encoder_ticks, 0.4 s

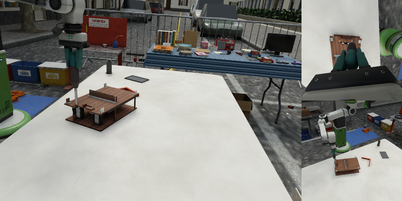R joints 98 82 -97 87 -99 83 85, 643 -402 1021, 0 -2 -100, -100 8 0, 32. Torso joints 548. Base. Camera 1051 -1331 1266, -9 93 -36, 99 13 7
3159,2982,945,3037,922,2987,3013,32,548,0,0,2048

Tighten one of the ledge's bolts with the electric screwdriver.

3159,2988,946,3043,920,2992,3029,0,547,0,0,2048
